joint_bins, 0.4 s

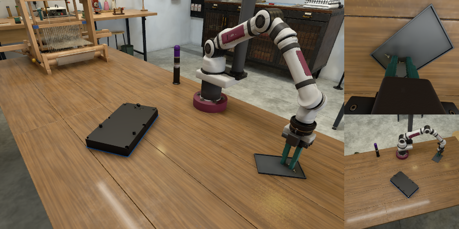R joints -73 55 80 -14 52 63, 139 462 15, 0 0 -100, -6 -100 0, 18. Camera 803 615 538, -57 -64 -52, -75 66 1

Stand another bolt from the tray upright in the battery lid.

128 125 130 128 129 128 57
